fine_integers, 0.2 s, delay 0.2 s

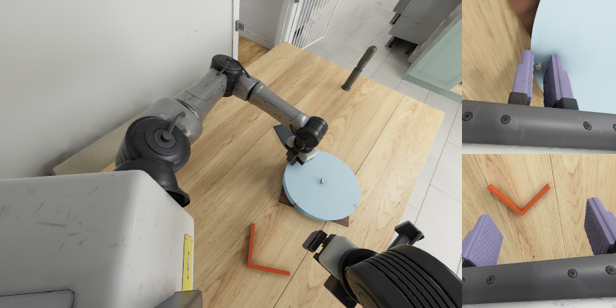R 362 38 274, 13 11 -98, 64 -77 0, 94. L 434 370 65, -1 0 -100, 45 -89 0, 16. Base. Camera 165 66 673, 4 49 -87, 100 -8 0
36248,3810,27399,-28847,-10502,-2558,9400,43391,37031,6517,-30528,-7279,112,1552,0,0,0

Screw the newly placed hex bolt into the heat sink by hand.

36216,3806,27383,-28847,-10502,-2556,9400,43400,37030,6439,-24324,-19835,111,1552,-2,-5,-3
